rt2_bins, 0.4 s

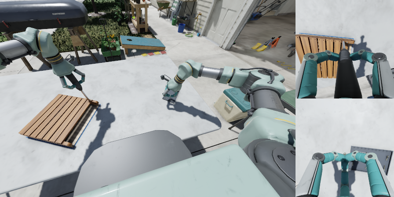R 510 -264 830, 12 32 -94, 40 -88 -25, 0, tips 0 -7 133, 7 4 133, -6 4 132. L 626 272 959, 0 -6 -100, 18 -98 6, 28, tips 0 22 133, 18 -11 132, -20 -10 132. Base. Head -15 50. Camera 101 -20 1357, 61 -16 -77, -26 -97 0

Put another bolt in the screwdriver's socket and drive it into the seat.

0 125 183 136 186 94 139 255 128 128 128 128 128 128 128 128 128 128 129 143 128 128 128 232 128 126 126 125 130 125 131 130 125 128 128 128 128 128
